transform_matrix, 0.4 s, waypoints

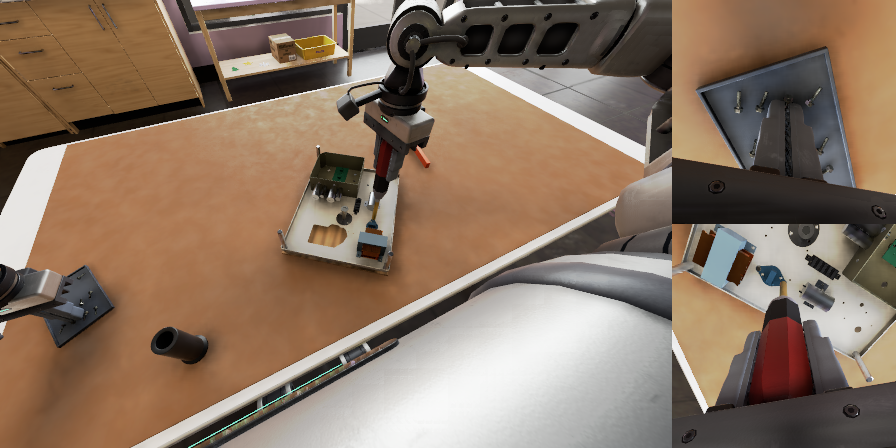R 386 -268 944, -1 0 -100, 100 9 -1, 31. L 438 384 775, 0 0 -100, 9 100 0, 2. Base. Head -25 54. Camera 106 -31 1248, 53 -25 -81, -42 -91 0
right matrix: -0.088 0.996 -0.010 0.386 0.996 0.088 0.002 -0.268 0.003 -0.009 -1.000 0.944; gripper: 0.031
left matrix: -0.996 0.091 -0.005 0.438 0.091 0.996 0.002 0.384 0.005 0.002 -1.000 0.775; gripper: 0.002
base: 0.000 0.000 0.000
head: -0.437 0.944

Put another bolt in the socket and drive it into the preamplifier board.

right matrix: -0.088 0.996 -0.016 0.385 0.996 0.088 0.002 -0.267 0.003 -0.016 -1.000 0.939; gripper: 0.000
left matrix: -0.997 0.082 -0.007 0.437 0.082 0.997 -0.002 0.382 0.006 -0.002 -1.000 0.786; gripper: 0.000
head: -0.435 0.944
